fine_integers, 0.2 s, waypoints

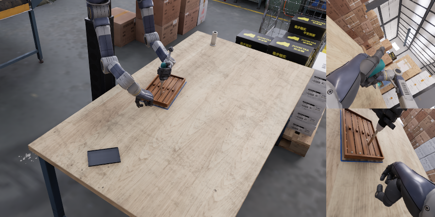R 519 -358 62, 0 0 -100, 48 88 0, 4, tips 18 33 106, 18 61 108, 6 44 75, -10 40 66, -21 39 60. L 484 -214 216, -29 -92 25, -96 28 -8, 0, tips 65 -96 78, 21 -38 83, 5 -30 71, -10 -28 65, -29 -47 75. Base. Camera 1277 -1450 1115, -40 68 -62, 83 55 7
51883,-35820,6241,7753,30431,-9,376,1753,3349,10631,1826,6078,10790,632,4373,7458,-957,3997,6626,-2118,3911,5958,48433,-21360,21557,7846,-11682,11335,0,6508,-9643,7784,2144,-3845,8274,517,-3006,7081,-1047,-2806,6503,-2888,-4681,7537,0,0,0

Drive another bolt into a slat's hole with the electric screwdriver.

51893,-35820,6256,7751,30429,7,401,1720,3385,10638,1805,6001,10769,633,4376,7469,-956,3997,6636,-2107,3909,6037,48434,-21367,21271,7844,-11626,11332,0,6466,-9538,7967,2188,-3873,7700,505,-3242,6566,-1070,-2974,6222,-2892,-4666,7424,15,-16,-2
